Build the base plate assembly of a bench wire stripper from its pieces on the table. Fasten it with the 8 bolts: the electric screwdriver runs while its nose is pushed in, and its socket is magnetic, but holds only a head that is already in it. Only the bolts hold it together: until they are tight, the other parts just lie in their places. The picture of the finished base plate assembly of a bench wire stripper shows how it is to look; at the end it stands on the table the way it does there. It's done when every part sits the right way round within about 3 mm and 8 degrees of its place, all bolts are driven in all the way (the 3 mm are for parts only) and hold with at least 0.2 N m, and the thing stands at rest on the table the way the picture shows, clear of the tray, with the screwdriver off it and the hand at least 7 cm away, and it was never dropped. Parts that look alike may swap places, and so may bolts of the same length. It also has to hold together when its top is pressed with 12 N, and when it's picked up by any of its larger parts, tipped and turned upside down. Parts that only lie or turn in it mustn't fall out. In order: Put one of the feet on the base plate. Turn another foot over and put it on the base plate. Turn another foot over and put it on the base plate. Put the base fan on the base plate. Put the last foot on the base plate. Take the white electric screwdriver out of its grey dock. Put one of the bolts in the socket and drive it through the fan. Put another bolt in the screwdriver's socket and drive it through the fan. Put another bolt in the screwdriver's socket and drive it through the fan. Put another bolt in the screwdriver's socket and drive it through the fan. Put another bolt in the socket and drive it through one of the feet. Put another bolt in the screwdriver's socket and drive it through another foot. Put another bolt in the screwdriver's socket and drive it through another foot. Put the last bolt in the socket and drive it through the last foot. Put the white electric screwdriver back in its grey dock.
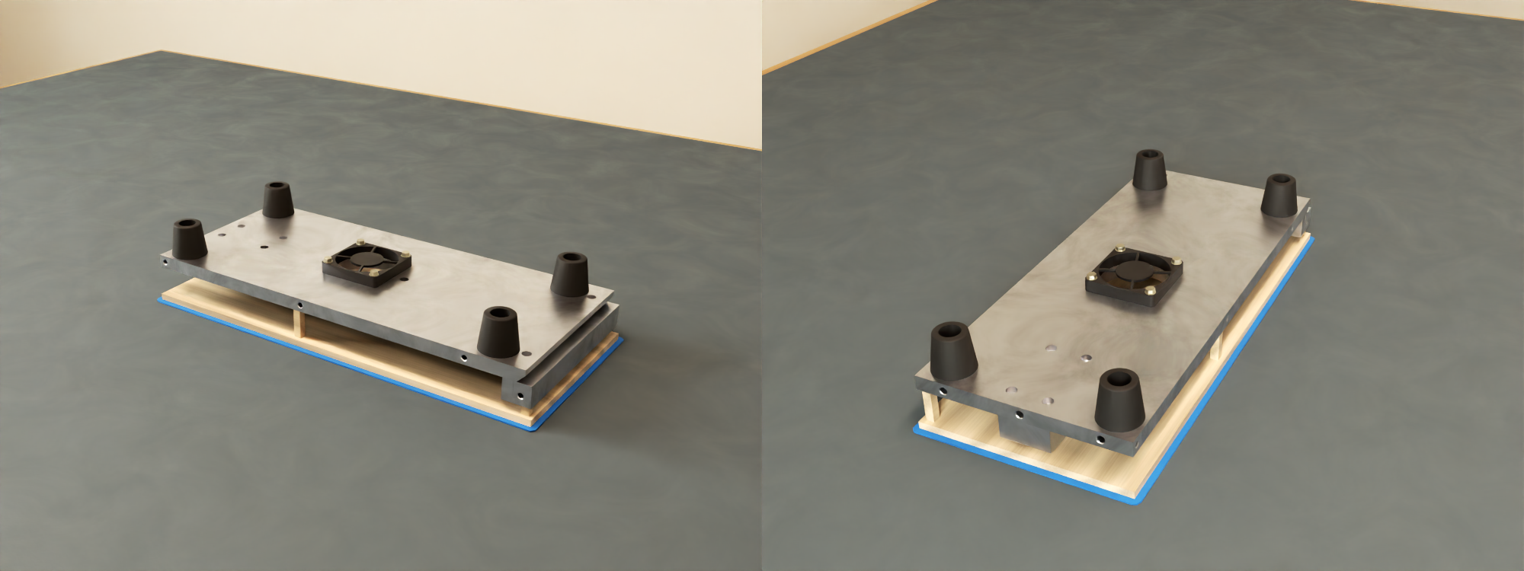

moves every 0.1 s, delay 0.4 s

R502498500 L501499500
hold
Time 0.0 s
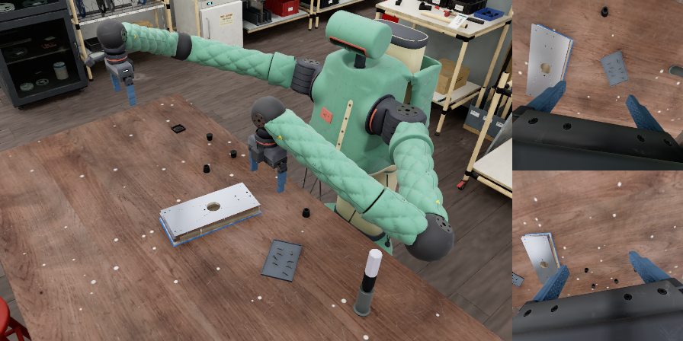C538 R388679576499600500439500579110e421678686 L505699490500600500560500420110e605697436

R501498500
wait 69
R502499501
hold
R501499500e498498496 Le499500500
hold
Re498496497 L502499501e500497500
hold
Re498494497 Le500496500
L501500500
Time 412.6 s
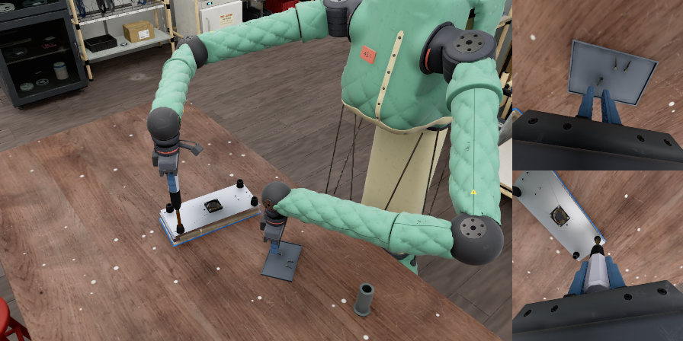C538 R437708495501600500508500400029e443657622 L512759479500600500471500404015e619677417

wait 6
R501498501
R501499502
R501500502
R501501502
hold
R501499501
hold
R501498501
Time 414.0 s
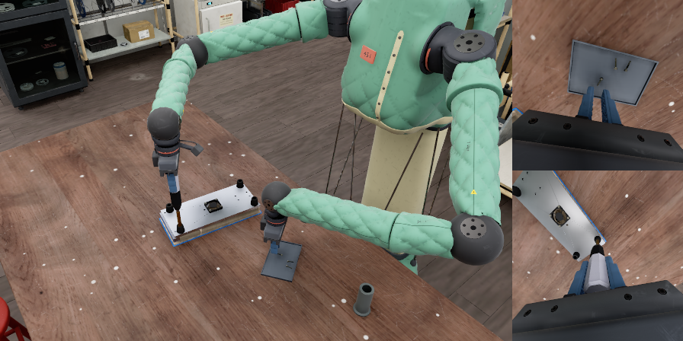C538 R437709495501600500508500400029e443657622 L512759479500600500471500404015e619677417

R501498501
R501499501
hold
R501499500
hold
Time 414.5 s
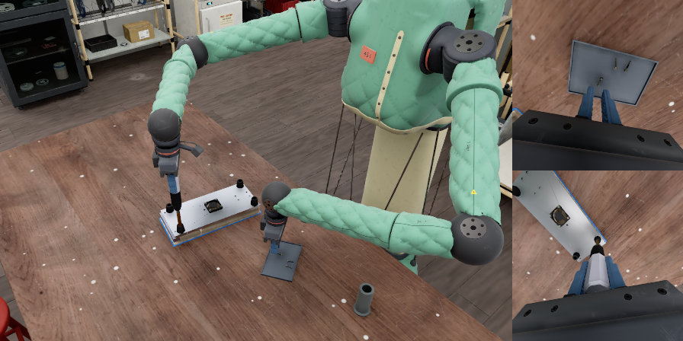C538 R437710495501600500508500400029e443657622 L512759479500600500471500404015e619677417

R501497501
hold
hold
hold
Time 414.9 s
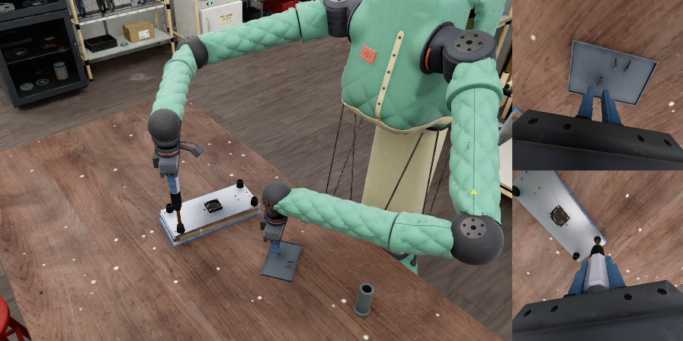C538 R437710495501600500507500400029e443657622 L512759479500600500471500404015e619677417

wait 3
R501498500
R500499500
R500499500
R501499500
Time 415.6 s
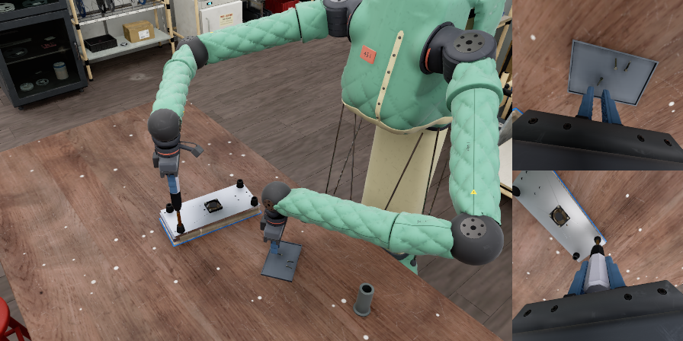C538 R437710495501600500508500400029e443657622 L512759479500600500471500404015e619677417

R502499499
R503499500
R503499501
R501499503
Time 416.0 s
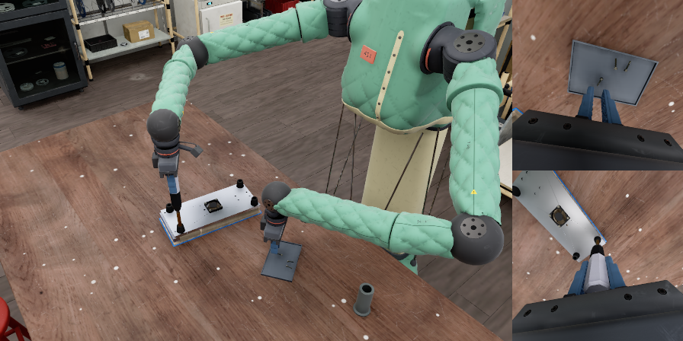C538 R436710495502600500507500400029e443657622 L512759479500600500471500404015e619677417

R499499503
R498498502
R498498501
R499499499
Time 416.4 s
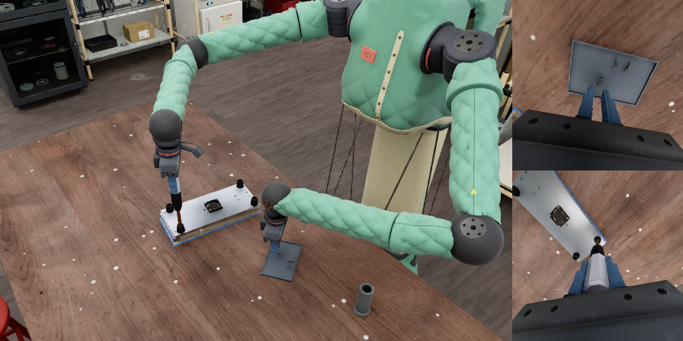C538 R437710495501600500508500400029e443657622 L512759479500600500471500404015e619677417

R500499498
R502499498
R504499499
R505499501
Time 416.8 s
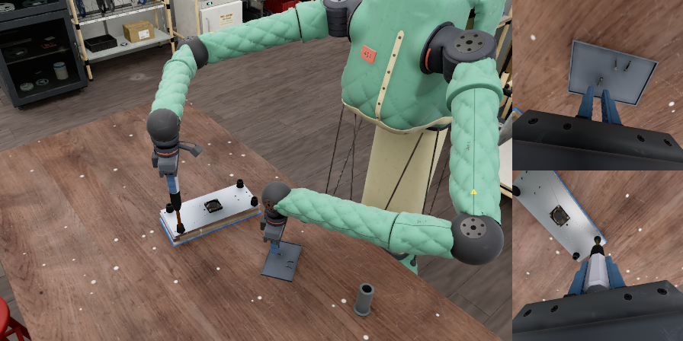C538 R436710495502600500508499400029e443658622 L512759479500600500471500404015e619677417

R503499503
R501499504
R500499504
R500499502
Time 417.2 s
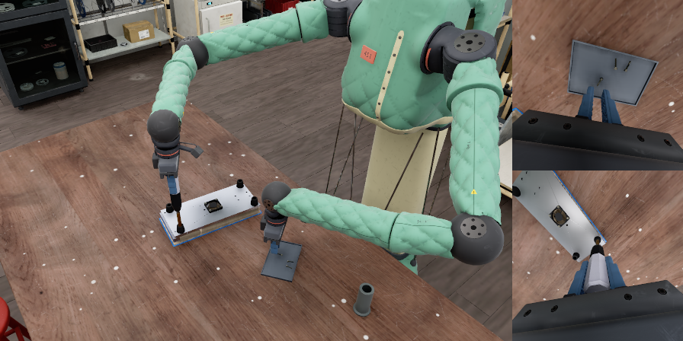C538 R437710495501600501507500400029e444657621 L512759479500600500471500404015e619677417

R500499500
hold
hold
hold
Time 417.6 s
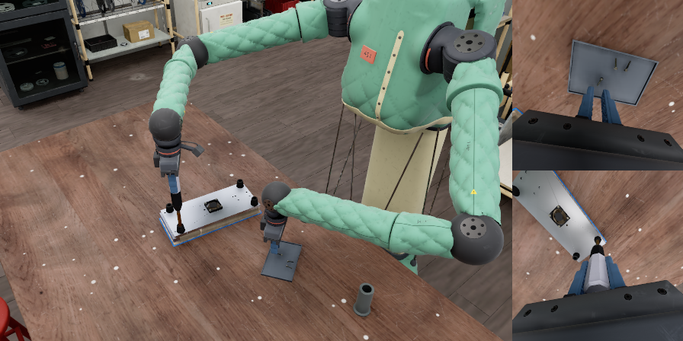C538 R437710496501600499508499400029e443658623 L512759479500600500471500404015e619677417

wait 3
R501501501
hold
R501501501
R501502501
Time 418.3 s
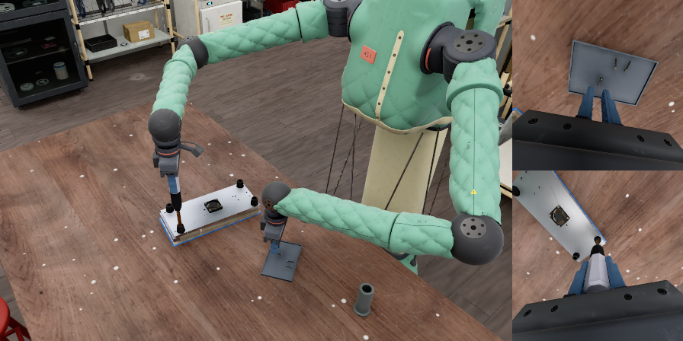C538 R437710495501600499508499400029e443658622 L512759479500600500471500404015e619677417

hold
hold
hold
R501502501
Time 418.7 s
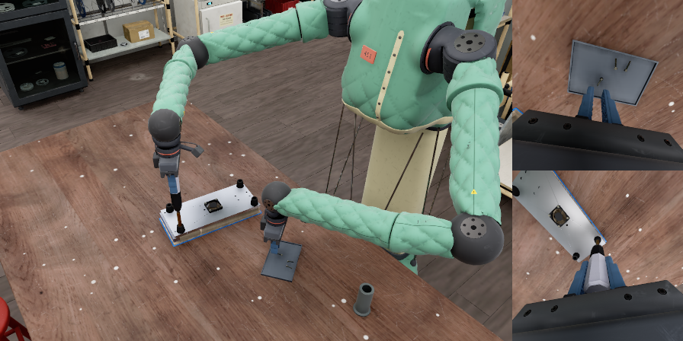C538 R437711495501600499507499400029e443658622 L512759479500600500471500404015e619677417

hold
R501502501
hold
R501502501
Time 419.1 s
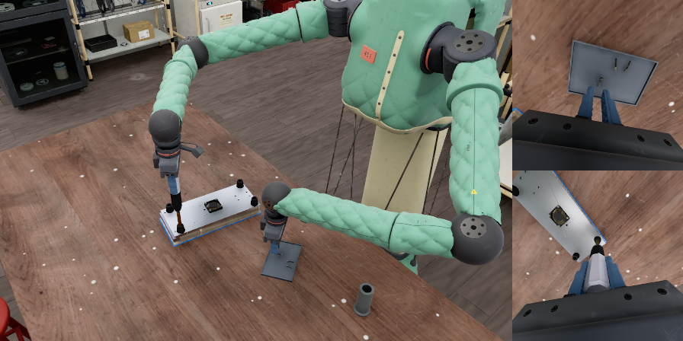C538 R437711495501600499508499400029e443658622 L512759479500600500471500404015e619677417

hold
R501502501
hold
hold
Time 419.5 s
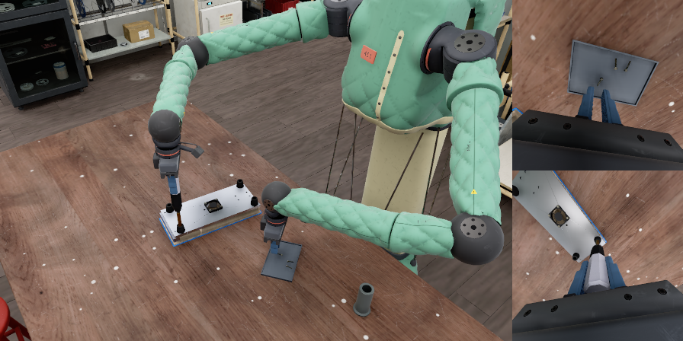C538 R437711495501600500508499400029e444658622 L512759479500600500471500404015e619677417

hold
hold
Re504515492
R501502501
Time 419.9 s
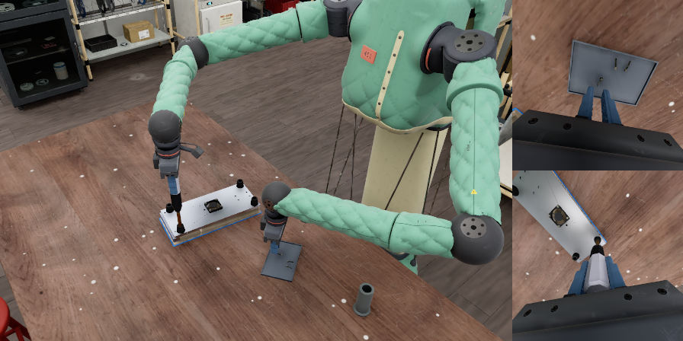C538 R437711495501600500508499400029e444658622 L512759479500600500471500404015e619677417

hold
hold
hold
hold
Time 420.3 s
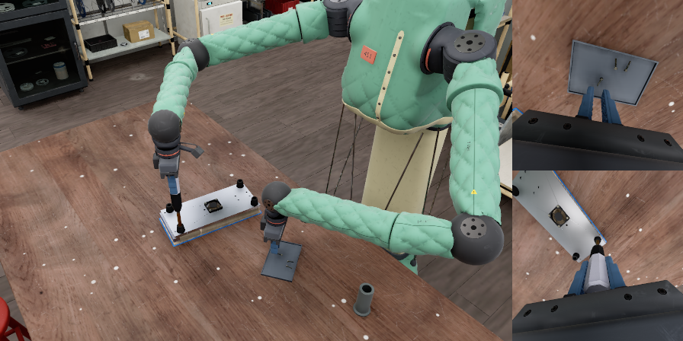C538 R437711495501600500508500400029e444660622 L512759479500600500471500404015e619677417

R501502501
hold
hold
R501502501
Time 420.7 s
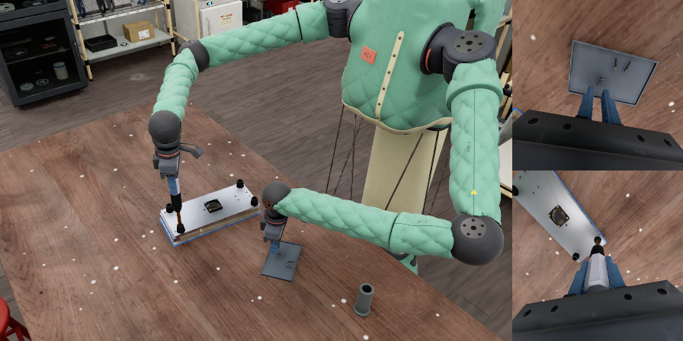C538 R437711495501600500508499400029e444661622 L512759479500600500471500404015e619677417

hold
hold
hold
R501502501
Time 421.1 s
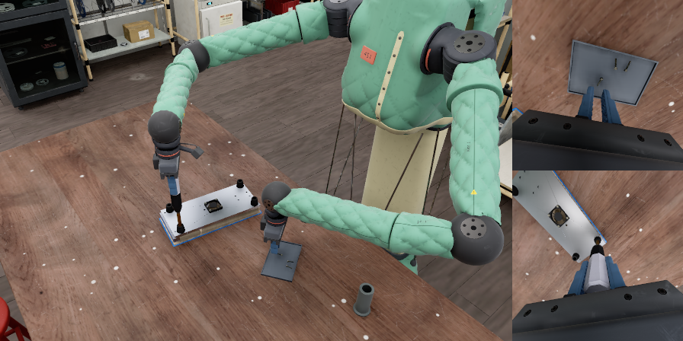C538 R437712495502600500508499400029e444661622 L512759479500600500471500404015e619677417

hold
hold
R501502501
hold
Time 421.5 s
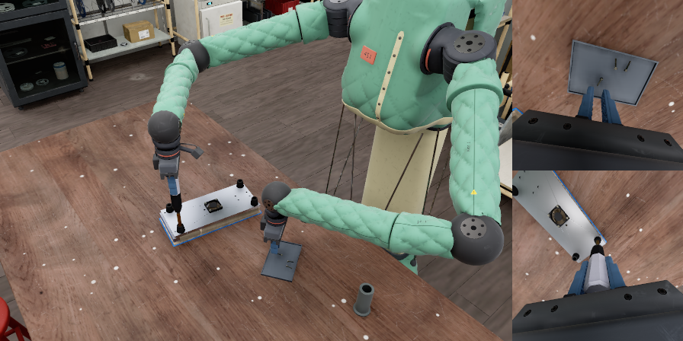C538 R437712495502600500508499400029e444661622 L512759479500600500471500404015e619677417

hold
L501499501
R502502501 L502500501
L503502500500499501500
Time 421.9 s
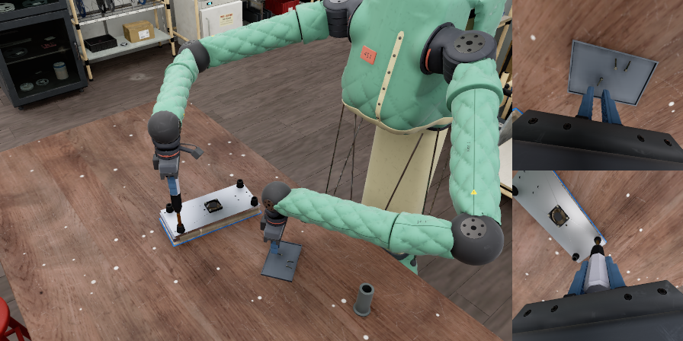C538 R437712495502600500508499400029e444661622 L512759479500600500471500404015e619677417

R501502501 L504503499
L504505499500499500500
R501502501 L504506500
L503506500500499500500
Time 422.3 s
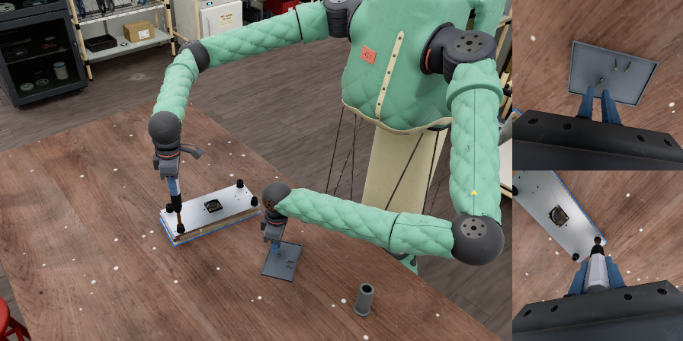C538 R437712495501600500508499400029e444661622 L513759479500600500471500404015e619677417

R501503501 L502505500
L501504500
L501503501
L501501501
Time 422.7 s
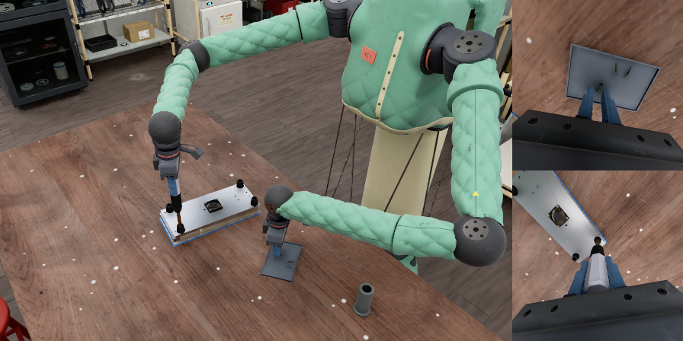C538 R437712495502600500508499400029e444661622 L514762478500600500473500404015e621678417

L501500501500500500485
hold
hold
hold
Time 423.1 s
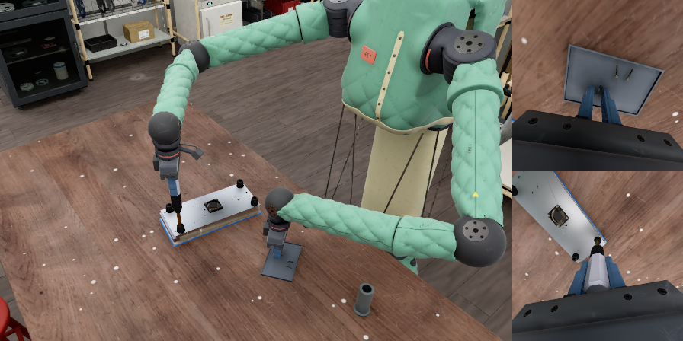C538 R437712495502600500508499400029e444662622 L514764478500600500473500404015e621679418

hold
R501503501
hold
R501502501
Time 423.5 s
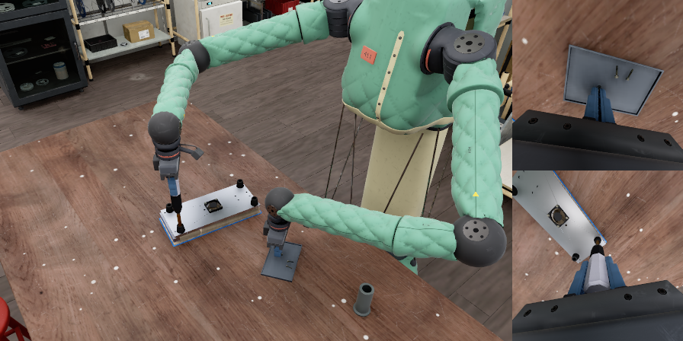C538 R437713495502600500508499400029e444662622 L514764478500600500473500404002e621679418

hold
hold
hold
hold
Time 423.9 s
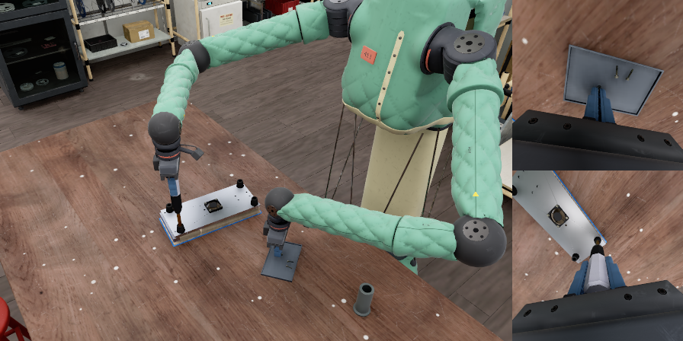C538 R437713495502600500508499400029e444662622 L514764478500600500473500404002e621679418

L500498500
L500495500
L499489501500498501500
R502502501 L499483503501495502500
L497481504504488504500
L495481506508480507500
L492482508514471510500
L488484510518464511500
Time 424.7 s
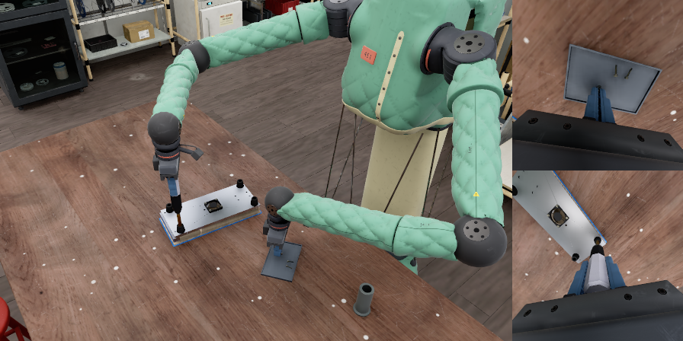C538 R436713495502600500508500400029e444662622 L514762478499600500474500403002e622679417

L487485511522460510500
L487484511524462508500
L487483510527462506500
L486483511529463504500
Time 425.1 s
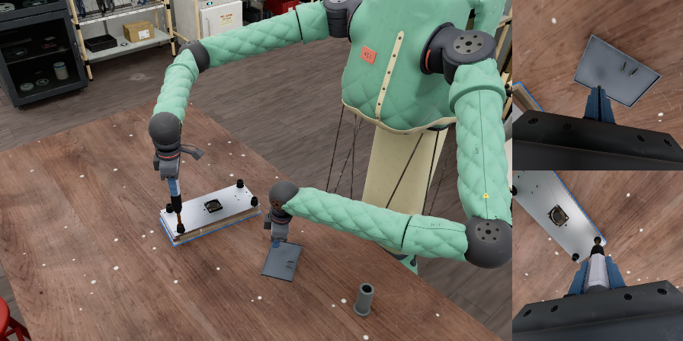C538 R437713495501600500508500400029e444662622 L511754480489599510501510401002e628680417

L486483511532465503500
L487483511533468501500
L488484511536469499500
L487484510538471498500
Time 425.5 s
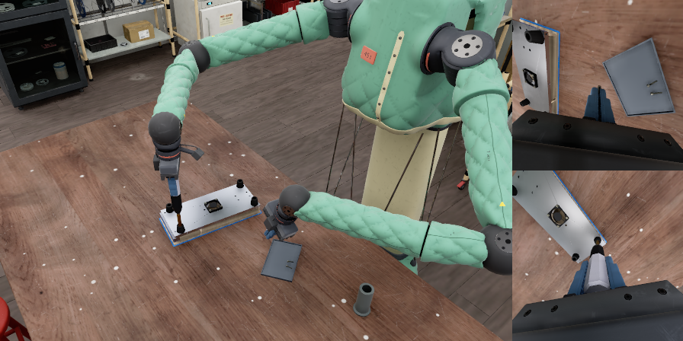C538 R437713495501600500508500400029e444662622 L506748484466589530551544426002e640688419

L487483510539474496500
L487483510540477495500
L487483509542480493500
L488482509543483493500
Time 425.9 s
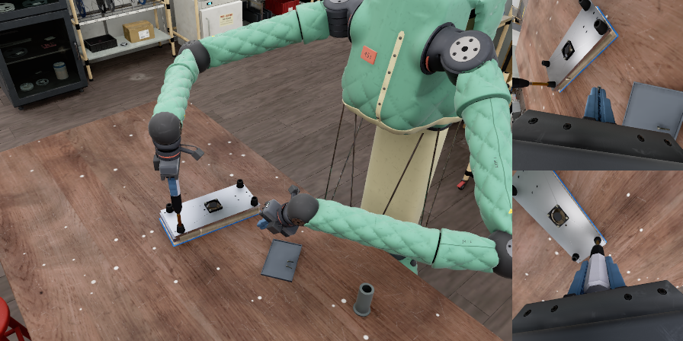C538 R437713495501600500508500400029e444662622 L500741489446570547574566486002e650697423

L490482508539487493500
L491485506535491493500
L494488505528494495500
L496492504518497497500
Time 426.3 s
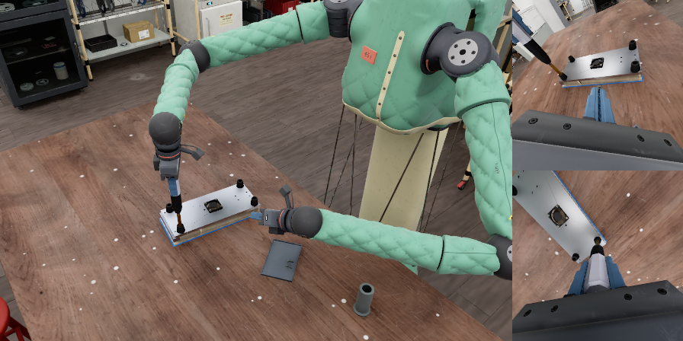C538 R437713495501600500508500400029e444662622 L494734492432542560573548549002e655708431

L499495503509499499500
hold
hold
L500499501500500500500
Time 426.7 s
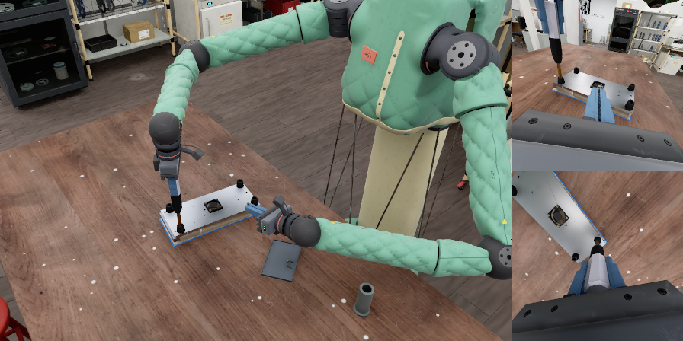C538 R437713495501600500508500400029e444662622 L490728494425517564566508575002e657719439

hold
hold
hold
hold
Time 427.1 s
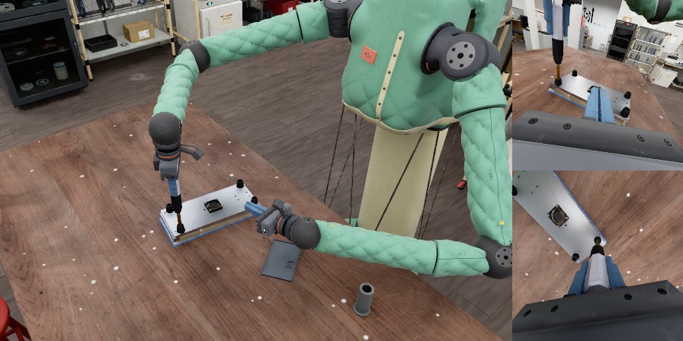C538 R437713495501600500508500400029e444662622 L490727495425513565565501576002e657722442

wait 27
R501502501
R501501501
R501499501500501500500
R502496501
R501491501
R500486502
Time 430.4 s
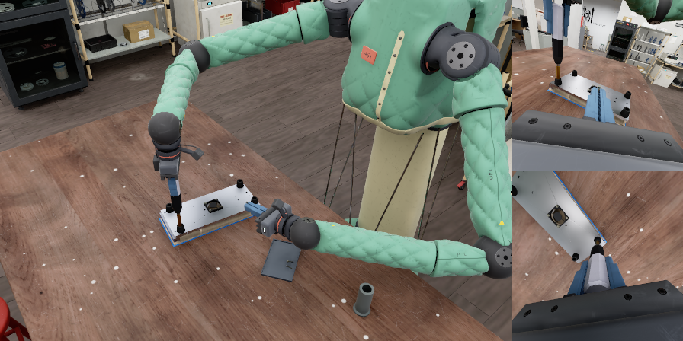C538 R437713495501600500507500400029e444662622 L490727495425513565566501576002e657722442

R503477502
R509471502
R517469501
R525469499
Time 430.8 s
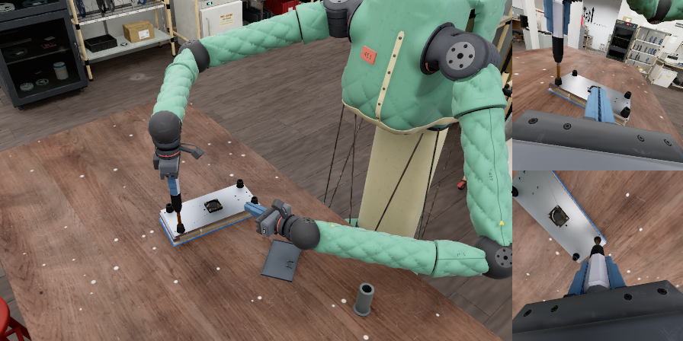C538 R437711495502600500507500400029e444661622 L490727494425513565565501576002e657722442

R534468499
R540466499
R543468501
R546470502
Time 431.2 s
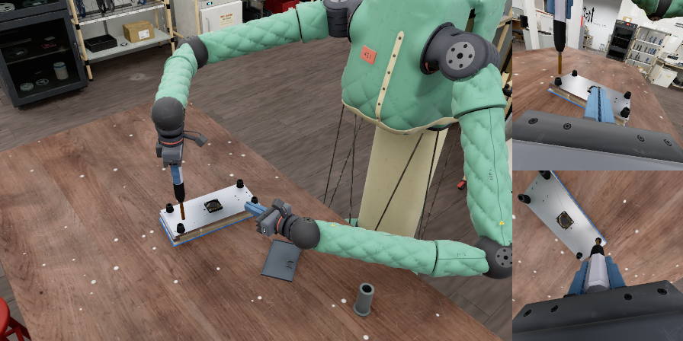C538 R441700496501600500507500400029e443657622 L490727495425513565566501576002e657721442

R545472503500498500500e498480489
R543472502500497500500e497472489
R538476502500490499500
R536481501500480499500
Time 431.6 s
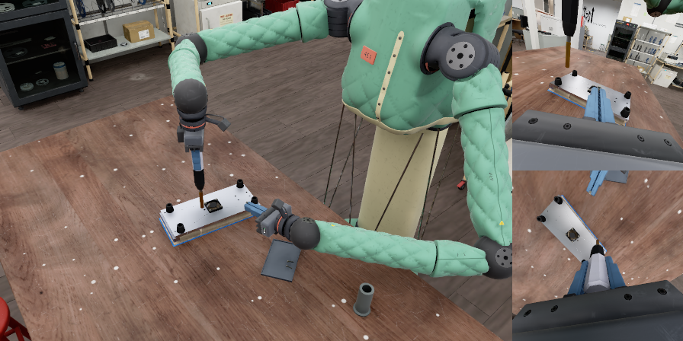C538 R458687495501600500507500400029e443653619 L490727495425513565566501576002e657722442

R530490501500468500500
R524496501500458500500
R520500502500451499500
R517501502500448499500e501499493
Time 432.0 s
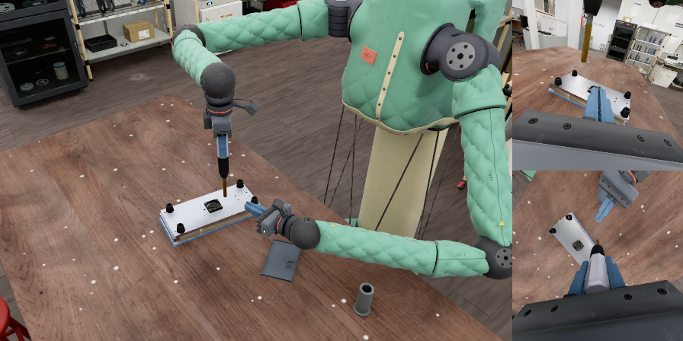C538 R476677496501600500518500402029e442645616 L490727495425513565566501576002e657722442

R516501502500451500500 Le495498501
R513499501499458500500
R510499501500468500500
R507500501500480500500
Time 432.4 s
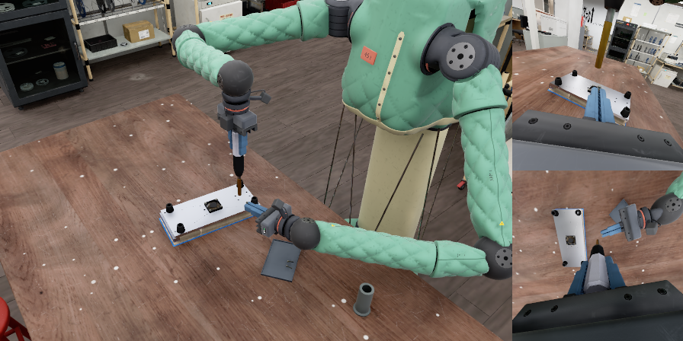C538 R486677496502600501573500432029e442644612 L490727494425513565566501576002e657722442

R504498501500490500500
hold
R500498502500499500500
hold
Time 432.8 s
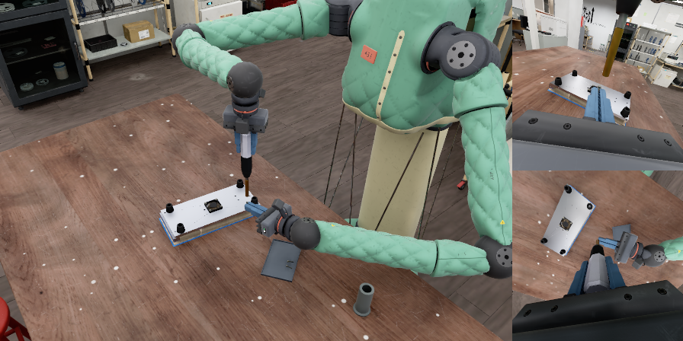C538 R491678495501600502598500481029e443642610 L490727495425513565565501576002e657721441

hold
hold
hold
hold
hold
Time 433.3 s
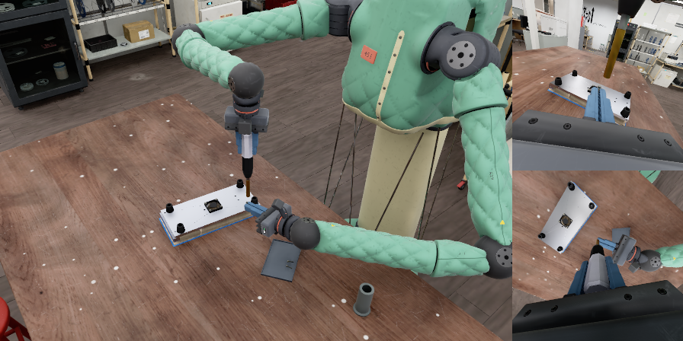C538 R491678495501600502599500487029e443642610 L490727494425513565566501576002e657721441

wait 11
R500498501
R500500500
R499503499
R498506498
R498507498
R499506500499500500500 L500498502
R499503501
R500501501
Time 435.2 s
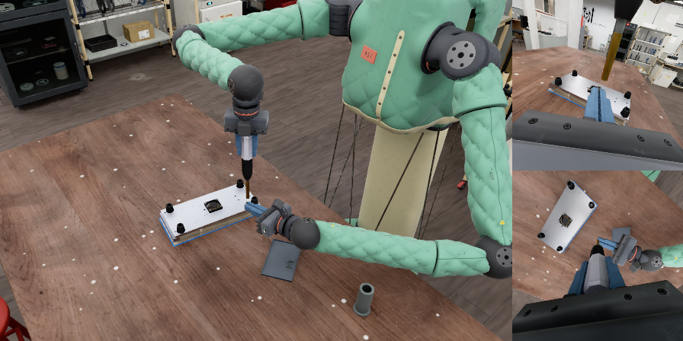C538 R491679494501600502599500487029e443643609 L490727494425513565565501576002e657721441

R500499501500505500500
R500499501500515500500
R500499501500522500500
R501499501500525500500
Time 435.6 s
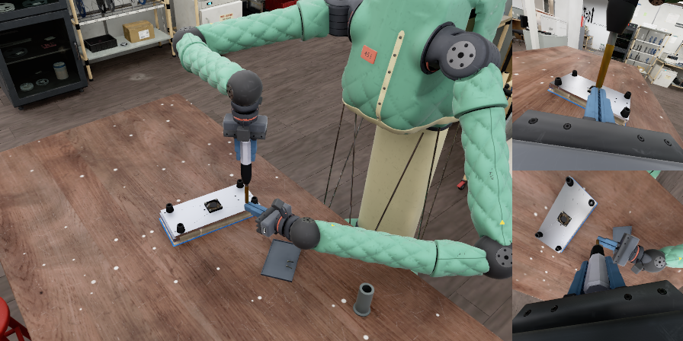C538 R490682494501600501599499487029e443644610 L490727495425513565565501576002e657721441

R502499501499525500500
R502499503499525500500
R500499504500525500500
R499500504500525500500
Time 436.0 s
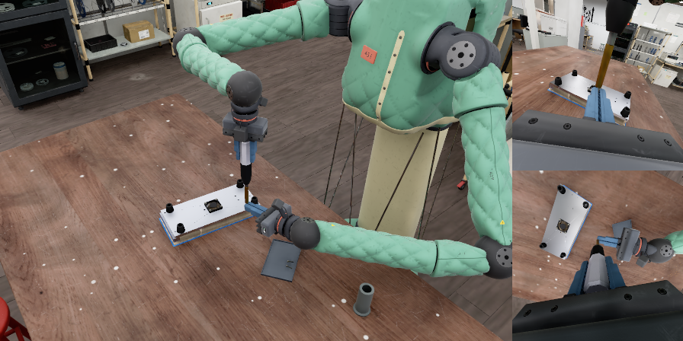C538 R490683493501600502594500465029e443645609 L490727495425513565565501576002e657720441

R498500503500524500500
R497499501500524500500
R498499500500524500500
R501500499500525501500 L501497501
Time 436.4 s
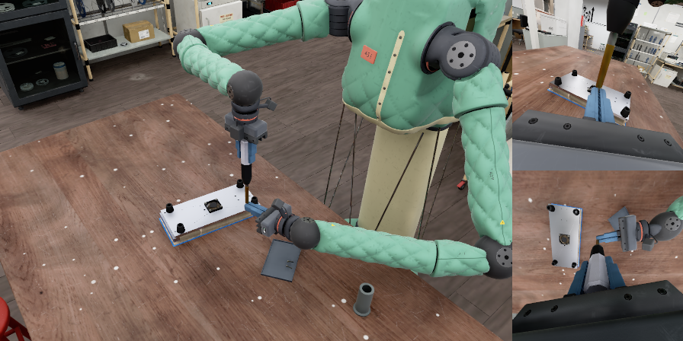C538 R490683494501600500574499433029e443646609 L490727495425513565566501576002e657720441

R502500500500525501500
R501500502500525500500
R501500503500515500500
R501500503500498500500
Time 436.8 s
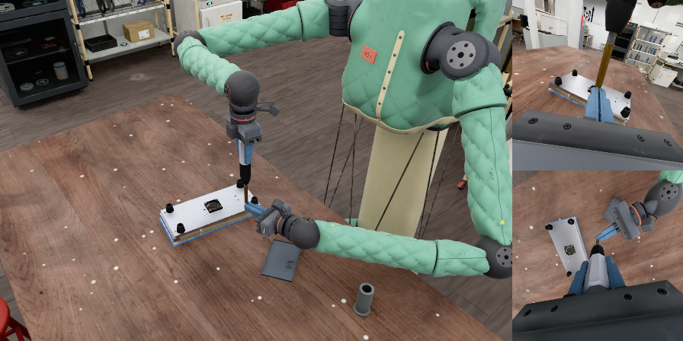C538 R489683494502600500545499411029e444648610 L490727495425513565565501576001e657720441

R501500502500490500500
R500500502500493500500
hold
hold
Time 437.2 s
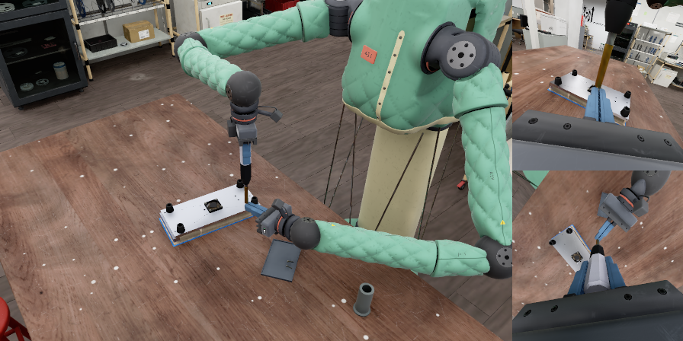C538 R490683494501600500519500402029e444649609 L490727495425513565566501576001e657720441

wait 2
R500498502
R500497502
R500497501500492500500
R499498500500482500500
R500498500500477500500
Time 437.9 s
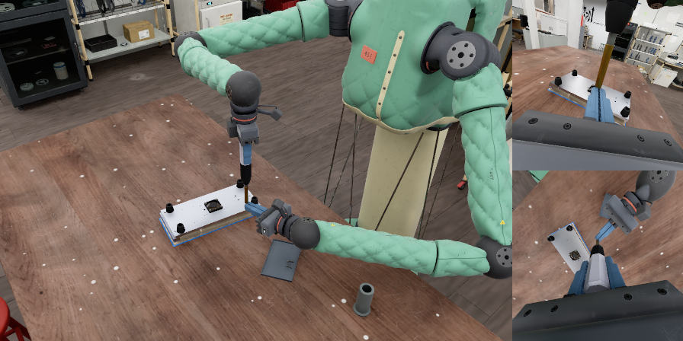C538 R490683494502600500527499404029e444649609 L490727495425513565566501576001e657720441

R503499500500476500500
R504499502499475500500
R504498504499475500500
R501498505500475500500
